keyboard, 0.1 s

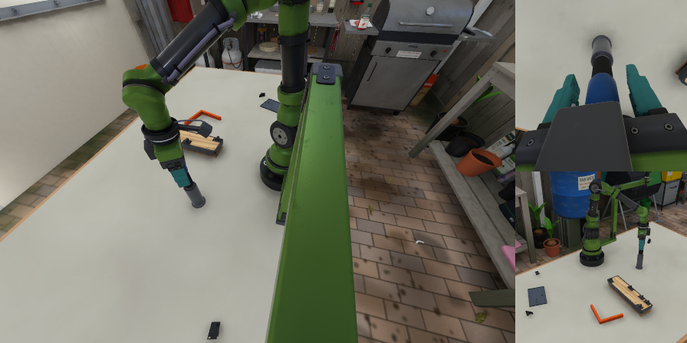R -207 367 288, -5 100 -2, -39 0 92, 64. Camera 540, 0 78 62, 100 0 0

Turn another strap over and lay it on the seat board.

> d2 r1 w1
